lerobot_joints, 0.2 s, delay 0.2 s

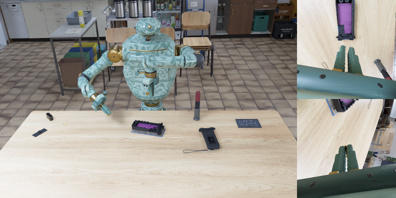R joints 6 54 -4 120 -109 60 28, 469 -245 134, 48 69 -53, 18 52 84, 5. L joints 111 17 -88 93 -118 117 -82, 480 36 274, -1 0 -100, -87 48 1, 7. Torso joints 274. Base. Camera 1987 142 1078, -87 -7 -48, -6 100 -4
{"right_j1.pos": 6.3, "right_j2.pos": 54.5, "right_j3.pos": -3.7, "right_j4.pos": 119.7, "right_j5.pos": -109.1, "right_j6.pos": 59.5, "right_j7.pos": 27.5, "right_grip.pos": 5, "left_j1.pos": 111.3, "left_j2.pos": 17.2, "left_j3.pos": -87.8, "left_j4.pos": 92.6, "left_j5.pos": -118.0, "left_j6.pos": 117.2, "left_j7.pos": -82.2, "left_grip.pos": 7, "t1.pos": 274.2, "forward.pos": 0.0, "left.pos": 0.0, "turn_left.pos": 0.0}

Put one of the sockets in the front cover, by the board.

{"right_j1.pos": 8.4, "right_j2.pos": 46.7, "right_j3.pos": -9.1, "right_j4.pos": 118.2, "right_j5.pos": -103.4, "right_j6.pos": 48.3, "right_j7.pos": -12.2, "right_grip.pos": 0, "left_j1.pos": 111.0, "left_j2.pos": 0.2, "left_j3.pos": -92.2, "left_j4.pos": 74.1, "left_j5.pos": -115.1, "left_j6.pos": 110.7, "left_j7.pos": -122.1, "left_grip.pos": 8, "t1.pos": 272.5, "forward.pos": 0.0, "left.pos": 0.1, "turn_left.pos": 0.0}
